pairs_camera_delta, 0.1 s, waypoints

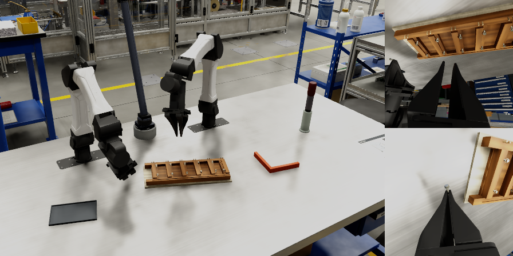R -236 160 1426, 33 70 64, 80 -56 21, 2. L -50 22 1513, -5 100 -6, 97 3 -25, 14. Camera 873, 2 -88 -48

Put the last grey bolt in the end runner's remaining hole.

R: position x=+34 y=-35 z=+35 rotation rx=+12.8 ry=+12.3 rz=+5.8 grip=-2 | L: position x=-27 y=-20 z=+9 rotation rx=-4.6 ry=+0.9 rz=+2.1
